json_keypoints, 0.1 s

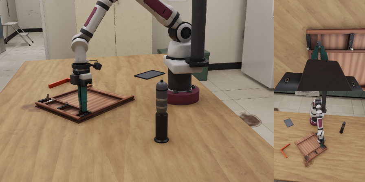R 410 118 794, 2 8 -100, 57 -82 -5, 6. Camera 360 1285 1254, -13 -94 -33, -99 14 -2
{"arm": {"points": [406.9, 108.1, 913.7, 402.3, 128.8, 794.8, 417.4, 107.2, 793.4]}}

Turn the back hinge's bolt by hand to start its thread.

{"arm": {"points": [407.4, 108.1, 913.2, 403.2, 127.6, 794.3, 416.6, 108.4, 793.0]}}
